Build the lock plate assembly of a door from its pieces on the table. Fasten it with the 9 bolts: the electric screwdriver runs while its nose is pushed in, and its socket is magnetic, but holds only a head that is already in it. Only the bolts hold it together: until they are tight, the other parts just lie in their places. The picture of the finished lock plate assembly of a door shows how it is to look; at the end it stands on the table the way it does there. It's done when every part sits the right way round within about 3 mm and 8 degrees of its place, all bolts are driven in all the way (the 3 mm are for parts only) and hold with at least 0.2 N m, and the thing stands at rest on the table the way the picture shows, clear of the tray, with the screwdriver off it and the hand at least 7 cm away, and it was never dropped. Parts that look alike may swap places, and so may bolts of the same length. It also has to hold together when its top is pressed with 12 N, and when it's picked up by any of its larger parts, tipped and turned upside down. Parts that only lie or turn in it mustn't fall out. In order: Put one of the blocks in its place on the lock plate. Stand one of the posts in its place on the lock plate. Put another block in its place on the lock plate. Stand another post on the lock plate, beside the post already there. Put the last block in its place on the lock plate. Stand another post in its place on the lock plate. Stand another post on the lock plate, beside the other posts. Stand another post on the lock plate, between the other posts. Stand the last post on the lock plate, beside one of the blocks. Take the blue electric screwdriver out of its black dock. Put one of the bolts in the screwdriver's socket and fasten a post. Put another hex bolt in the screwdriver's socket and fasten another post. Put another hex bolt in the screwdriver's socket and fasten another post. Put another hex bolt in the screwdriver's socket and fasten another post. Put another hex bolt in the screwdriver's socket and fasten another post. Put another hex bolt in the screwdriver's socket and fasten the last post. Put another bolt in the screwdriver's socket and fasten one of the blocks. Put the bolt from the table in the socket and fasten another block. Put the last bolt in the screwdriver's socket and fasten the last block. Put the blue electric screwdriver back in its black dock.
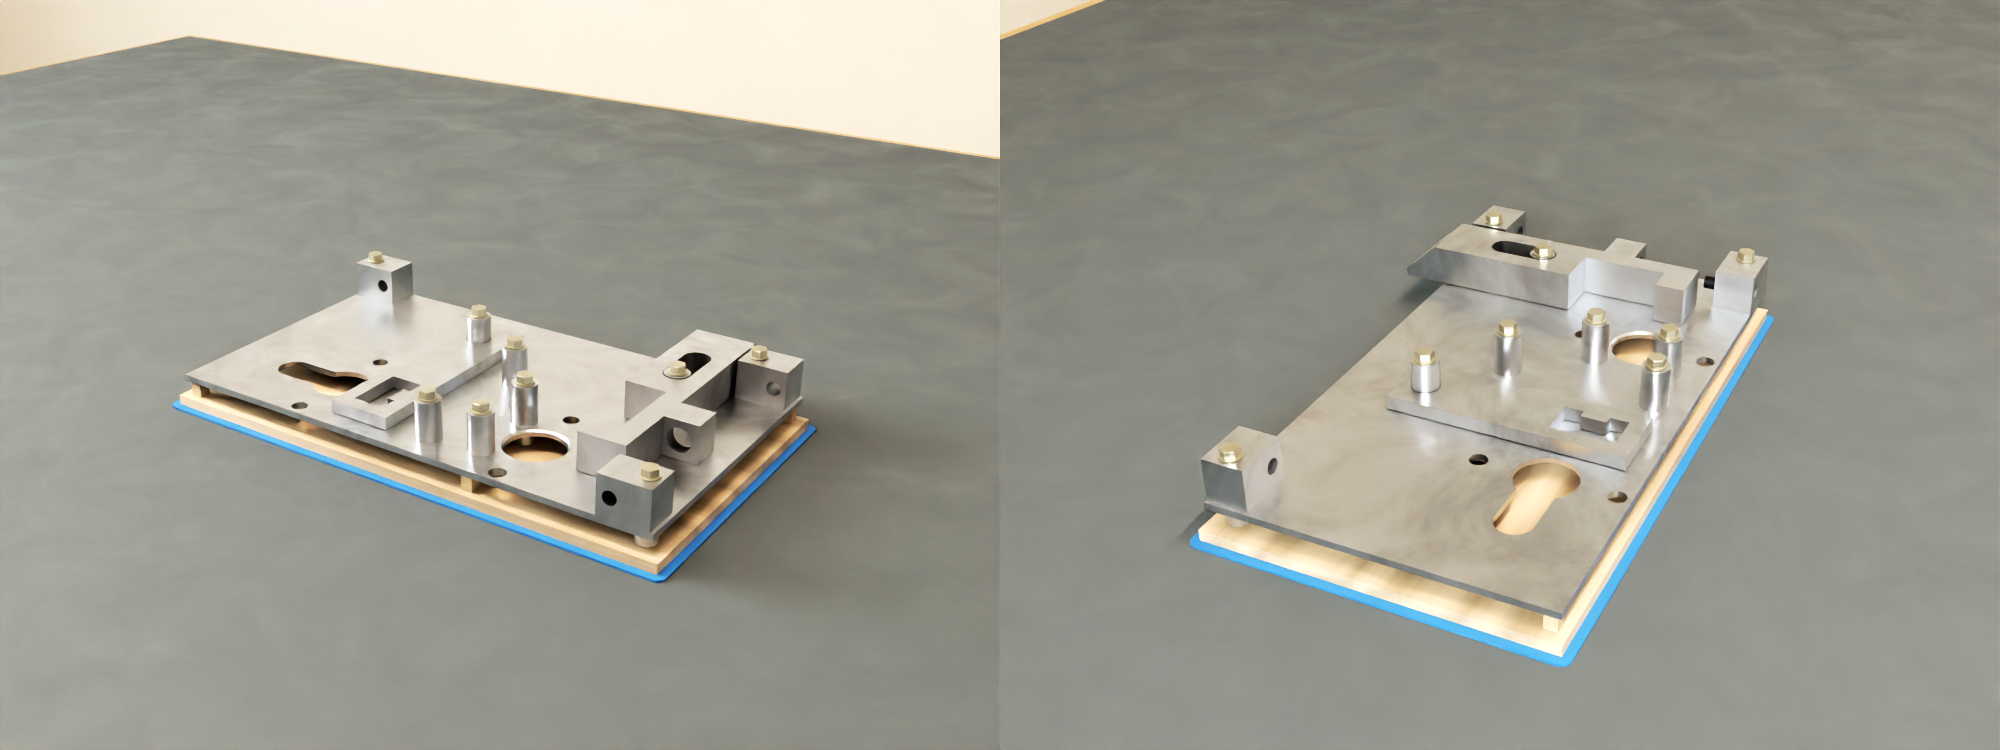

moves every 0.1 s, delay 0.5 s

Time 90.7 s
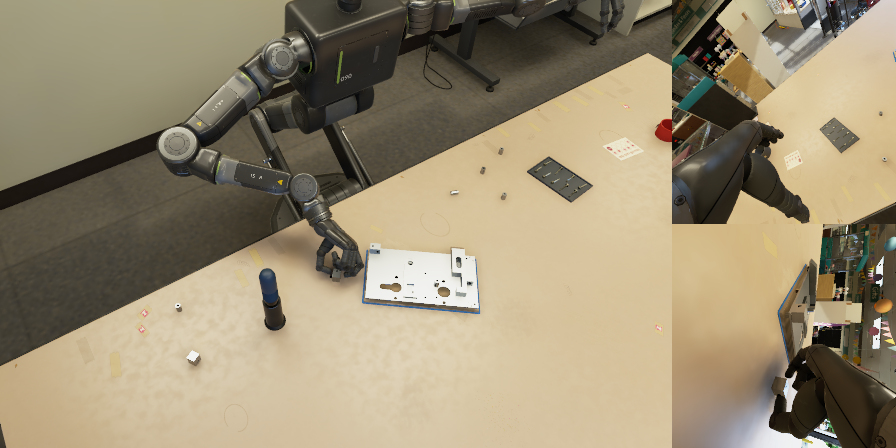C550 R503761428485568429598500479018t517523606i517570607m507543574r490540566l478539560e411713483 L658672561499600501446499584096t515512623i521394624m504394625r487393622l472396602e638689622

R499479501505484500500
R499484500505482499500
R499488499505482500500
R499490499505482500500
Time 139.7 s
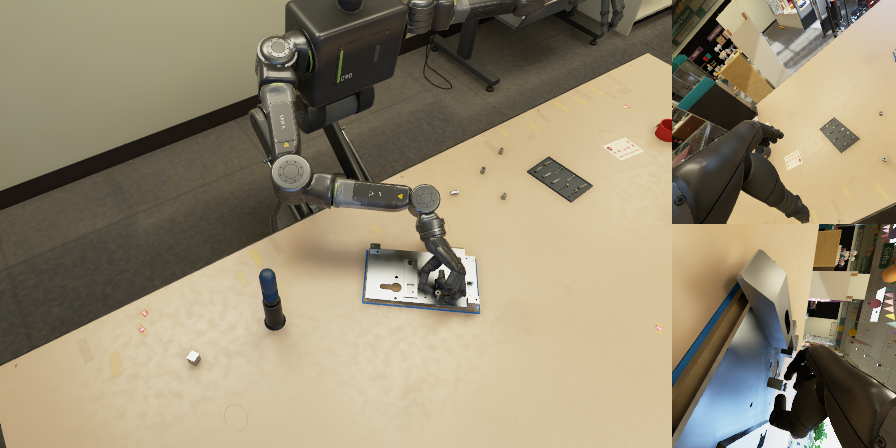C550 R559758410464562430589500454012t518527607i518565608m507543571r490541562l478540557e477719466 L658672561499600501446499584096t515512623i521394624m504394625r487393622l472396602e638689622

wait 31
R499498500
R499493500e500494498
R499486501
R499480501
R499479501
R499485500
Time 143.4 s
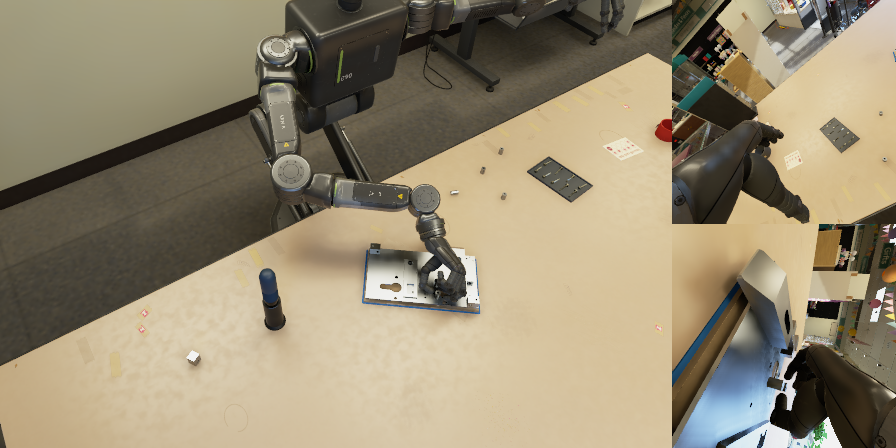C550 R559758410464562430589500454011t517528606i518566608m507543574r490540566l478539560e477719466 L658672561499600501446499584096t515512623i521394624m504394625r487393622l472396602e638689622

hold
hold
hold
hold
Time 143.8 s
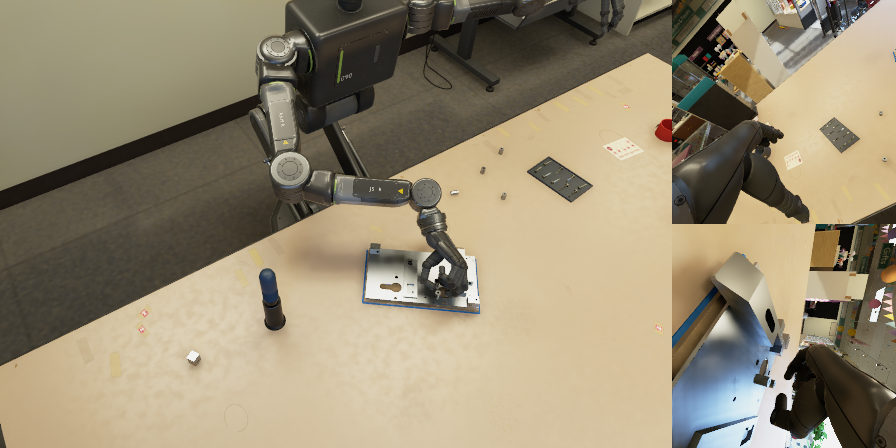C550 R560751410464562430589500455011t517528606i518566608m507543574r490540566l478539560e477716465 L658672561499600501446499584096t515512623i521394624m504394625r487393622l472396602e638689622

hold
B502494500
B505482500
B509468500
B512455500
B515446500
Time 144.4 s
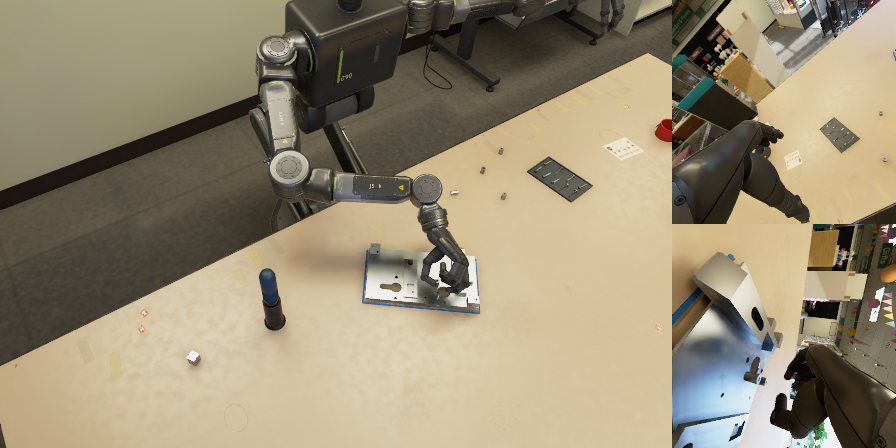C550 R559750410464562430589500454011t517528606i518566608m507543574r490540566l478539560e477715465 L658672561499600501446499584096t515512623i521394624m504394625r487393622l472396602e638689622

B516442500
B516444500
B514450500
B511459500
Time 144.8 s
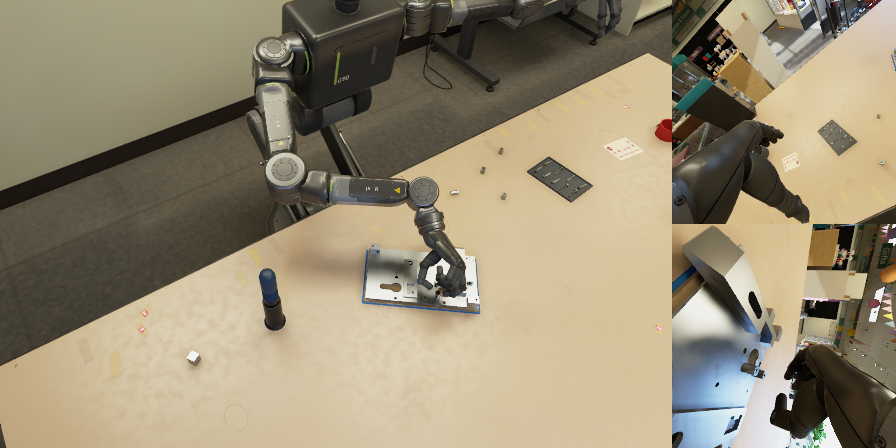C550 R554749403464561430589500454011t517528606i518566608m507543574r490540566l478539560e468715455 L652672555499600500446499584096t515512623i521394624m504394625r487393622l472396602e630689612

B508472500
B504487500
hold
hold
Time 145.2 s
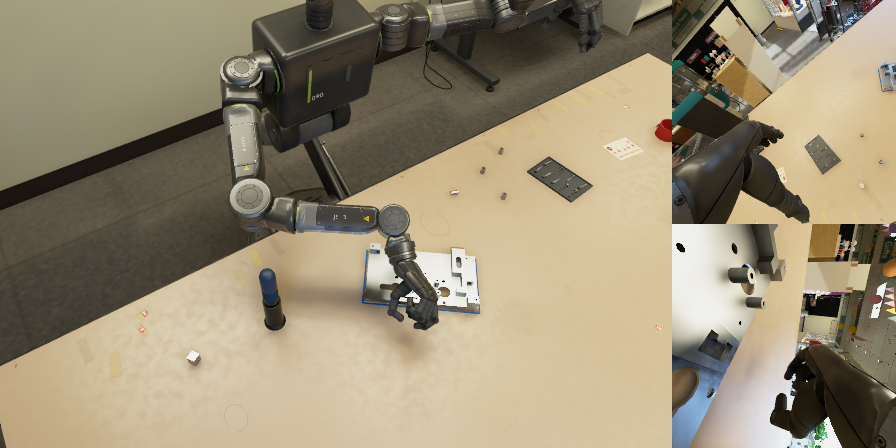C550 R536750384464562430589500454011t517528606i518566608m507543574r490540566l478539560e452715437 L635672535500600501446499584096t515512623i521394624m504394625r487393622l472396602e613689595

hold
hold
hold
hold
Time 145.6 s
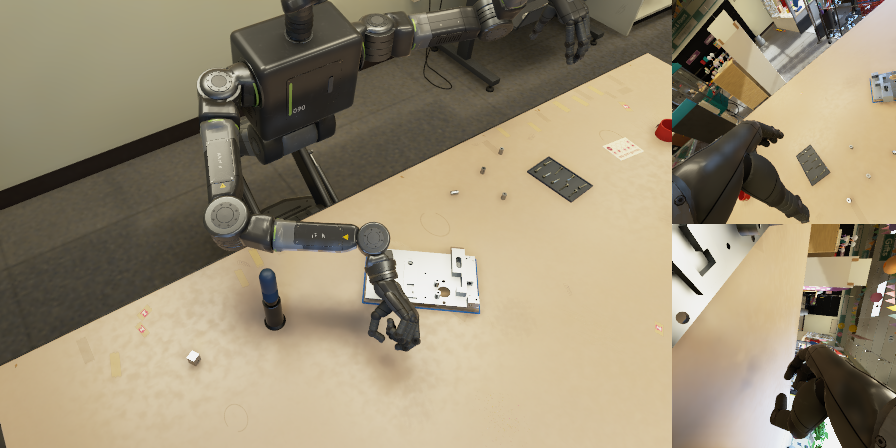C550 R529750376464562430589500454011t517528606i518566608m507543574r490540566l478539560e447715431 L628671527500600501446499584096t515512623i521394624m504394625r487393622l472396602e608689589

hold
hold
hold
hold
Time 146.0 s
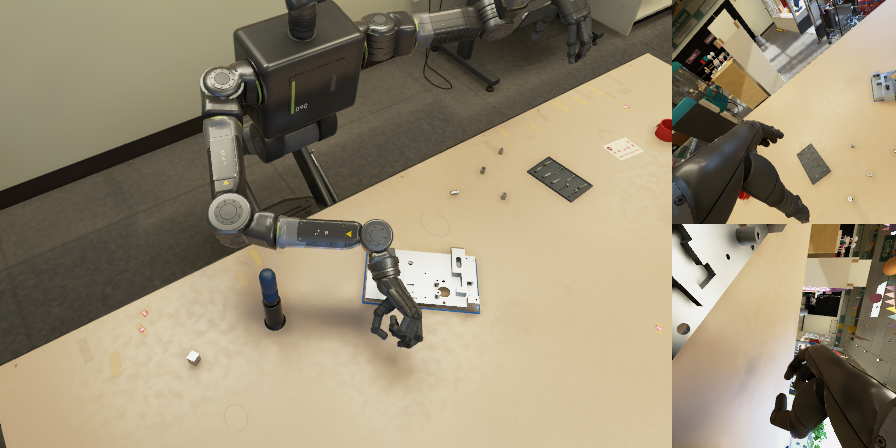C550 R530750377464562430589500454011t517528606i518566608m507543574r490540566l478539560e447715431 L629672528499600500446499584096t515512623i521394624m504394625r487393622l472396602e608689589

hold
R494497500t499496500i499504500
R487494500502500499500
R478490499504500498500
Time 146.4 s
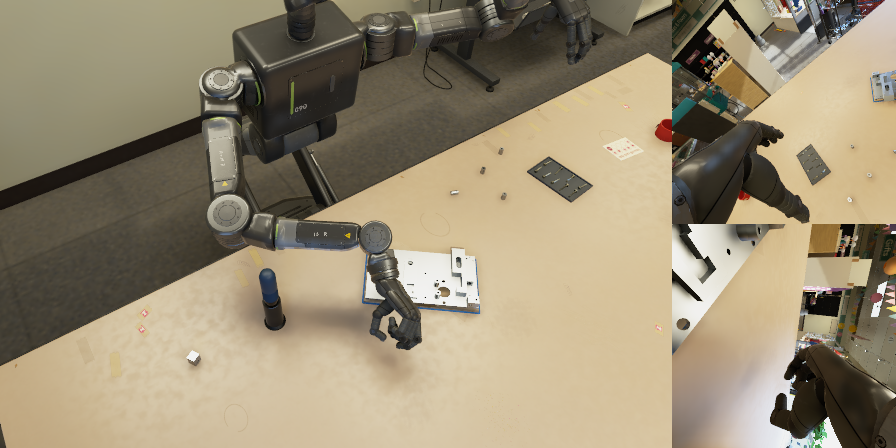C550 R530750377464562430589500454011t517528606i518566608m507543574r490540566l478539560e447715431 L629672528499600500446499584096t515512623i521394624m504394625r487393622l472396602e608689589

R470487499505500497500i500501500
R463484498506500496500
R457483498508500496500
R453482497509500496500
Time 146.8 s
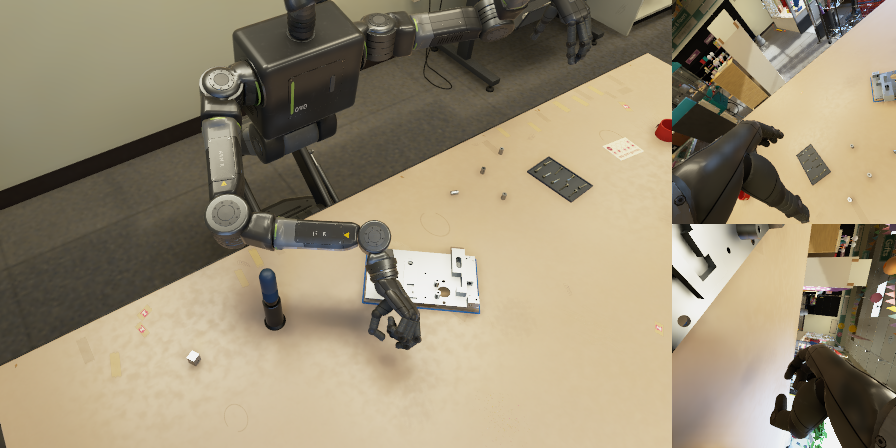C550 R529749377464562430589500454014t517526606i517568608m507543574r490540566l478539560e447715431 L629672528499600501446499584096t515512623i521394624m504394625r487393622l472396602e608689589

R450482497510500495500e452485503
R448483497512500494500
R447485497513500494500
R446487497514500493500
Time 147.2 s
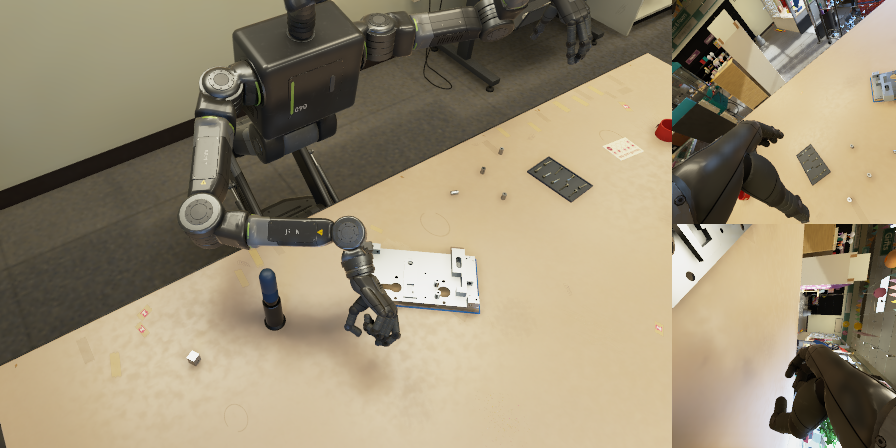C550 R514743376468570436589499455017t517524606i517570608m507543574r490540566l478539560e429712430 L629672528499600500446499584096t515512623i521394624m504394625r487393622l472396602e608689589

R447490497514500493500
R447491497515500492500
R448493497517500492500
R450496497518500492500
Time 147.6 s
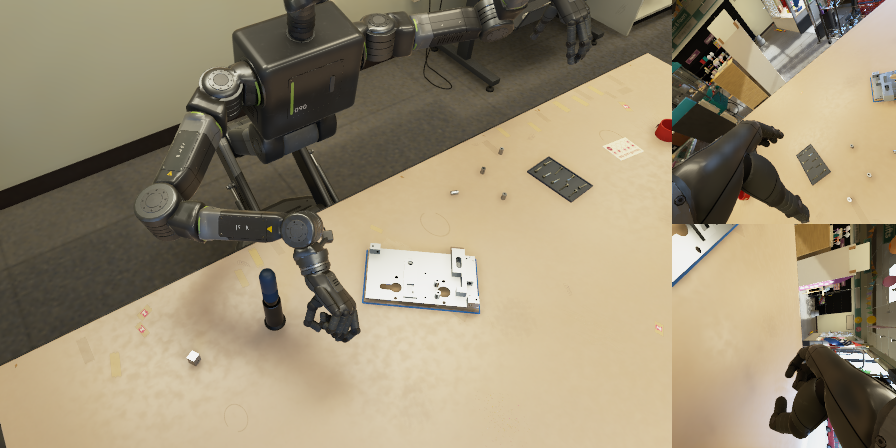C550 R493737375474582448589500455017t517524606i517570608m507543574r490540566l478539560e408706433 L629672528499600501446499584096t515512623i521394624m504394625r487393622l472396602e608689589

R454498497517500492500
R456499498517501492500
R459500498517500491500
R462502498517500491500
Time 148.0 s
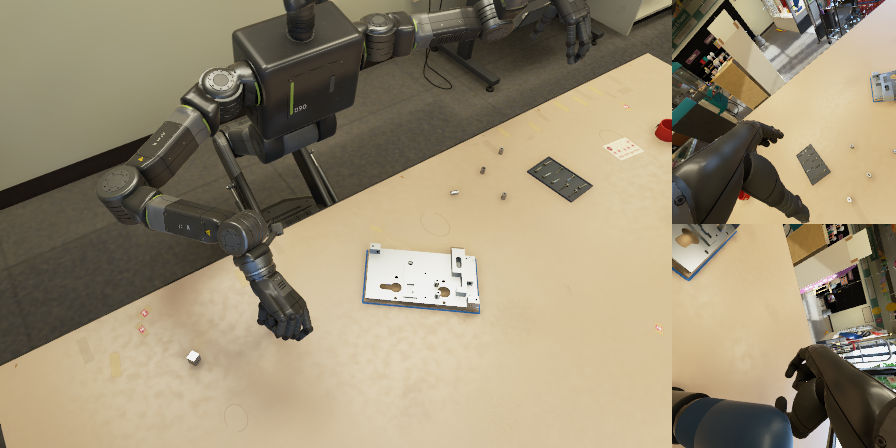C550 R471734375484593467589500455017t516524606i517570608m507543574r490540566l478539560e391701440 L629672528499600501446499584096t515512623i521394624m504394625r487393622l472396602e608689589

R464503498517500492500
R466505499517500492500e500498500
R468508499516500491500
R469513499516500492500
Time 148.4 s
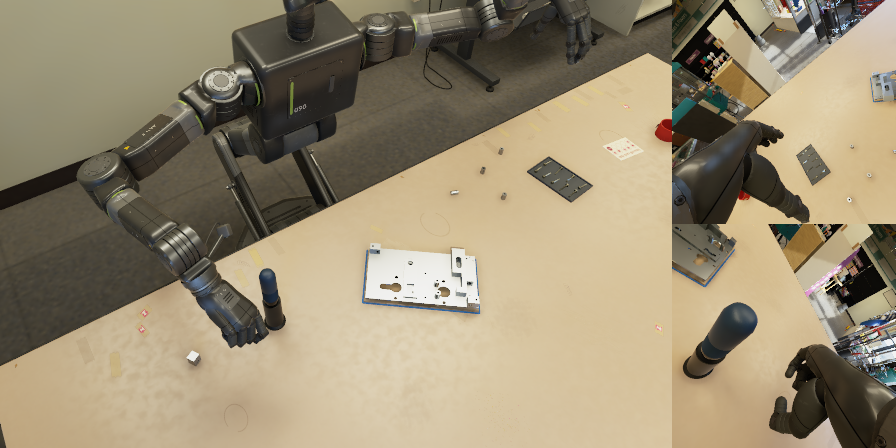C550 R453734375496600492589500455017t516524606i517570608m507543574r490540566l478539560e383699446 L629672528499600501446499584096t515512623i521394624m504394625r487393622l472396602e608689589

R471519500517500492500
R476525500515500493500
R483531501512500494500
R490534501509500496500
